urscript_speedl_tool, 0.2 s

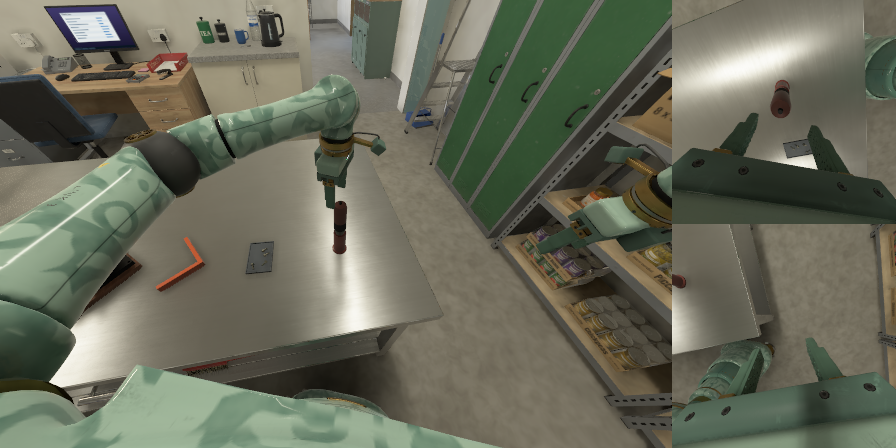R 408 331 231, -4 98 20, 98 1 18, 60. L 1 374 415, 0 100 0, -34 0 -94, 70. Base. Head 10 50. Camera 625, 0 77 64, 100 0 0

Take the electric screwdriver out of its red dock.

speedl(in_tool([0.000, 0.000, 0.000, 0.00, 0.00, 0.00]), a=5) # right
rq_move(117) # right
speedl(in_tool([0.022, -0.017, 0.038, 0.00, 0.00, 0.04]), a=5) # left
rq_move(103) # left
set_base([0.000, 0.000, 0.00])
set_head([0.00, 0.00])
